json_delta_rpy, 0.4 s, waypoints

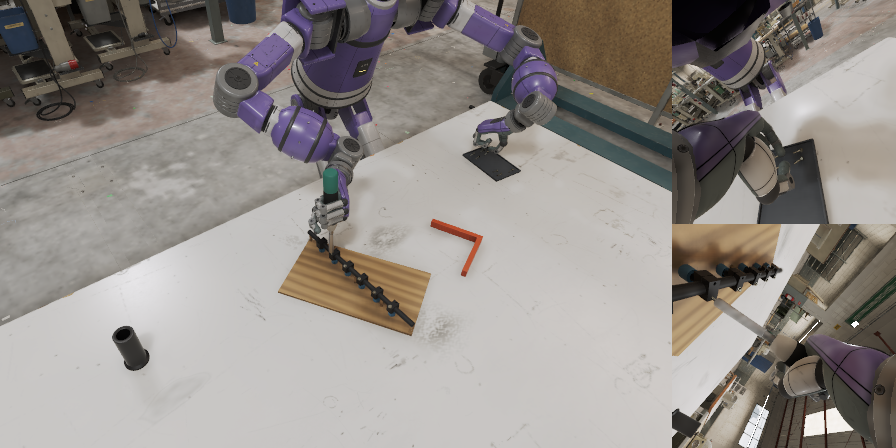R 532 -480 937, 13 -99 -3, 99 13 -1, 0, tips 35 64 103, 20 37 69, 5 36 68, -9 34 62. L 403 211 784, -3 -1 -100, 95 30 -3, 2, tips 18 -35 107, 18 -60 108, 7 -43 75, -10 -40 66. Base. Camera 1149 -800 1596, -61 39 -69, 53 85 1

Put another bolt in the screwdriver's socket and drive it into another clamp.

{"right": {"position": {"x": 1.7, "y": -1.8, "z": -5.7}, "rotation": {"roll": 0.1, "pitch": 0.3, "yaw": 0.1}, "thumb": {"thumb_x": -1.2, "thumb_y": 0.9, "thumb_z": -0.8}, "index": {"index_x": 1.3, "index_y": 8.9, "index_z": -12.0}, "middle": {"middle_x": 1.0, "middle_y": 7.0, "middle_z": -10.0}, "ring": {"ring_x": -1.3, "ring_y": 10.1, "ring_z": -8.7}}, "left": {"position": {"x": -0.3, "y": -0.2, "z": 0.3}, "rotation": {"roll": 0.0, "pitch": -0.1, "yaw": 0.1}, "index": {"index_x": 0.0, "index_y": 0.8, "index_z": -0.2}, "middle": {"middle_x": 0.0, "middle_y": 0.0, "middle_z": 0.1}, "ring": {"ring_x": 0.0, "ring_y": -0.1, "ring_z": -0.8}}, "base": {"forward": 0.1, "left": 0.2, "turn_left": 0.0}}
